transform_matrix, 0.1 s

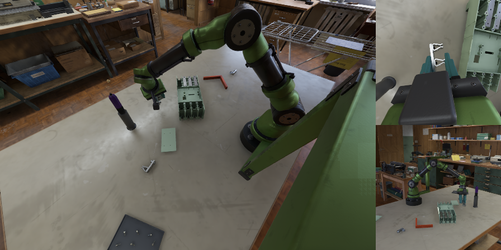R 483 205 96, 34 -36 -87, -38 -90 23, 32. Camera 31 449 536, 41 -41 -81, -71 -71 0
matrix: 0.862 -0.377 0.338 0.483 -0.250 -0.897 -0.363 0.205 0.440 0.229 -0.868 0.096; gripper: 0.032

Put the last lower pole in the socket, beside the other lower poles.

matrix: 0.929 -0.279 0.242 0.479 -0.183 -0.917 -0.354 0.197 0.321 0.285 -0.903 0.109; gripper: 0.000
